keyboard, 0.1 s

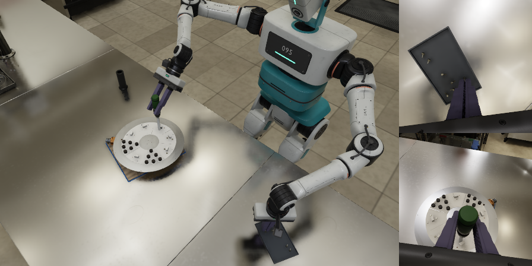R -179 843 852, -48 70 -53, -74 0 67, 30. L 255 1009 422, 0 100 7, -100 0 2, 2. Base. Camera 1025, 1 76 65, 100 -1 0

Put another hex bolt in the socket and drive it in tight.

R> x30 L> r2 x2
